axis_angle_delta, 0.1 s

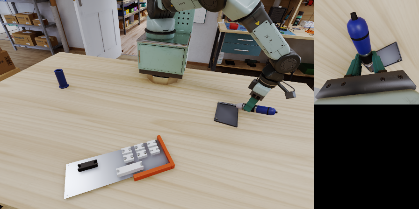R 256 434 816, -7 -13 -99, 86 -51 0, 32. Camera 897 161 1247, -77 -16 -61, -23 97 3

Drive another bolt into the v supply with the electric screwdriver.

position: 0.3 0.5 1.4; rotation: 0.07 0.51 -0.86 0.6; gripper: 0.0
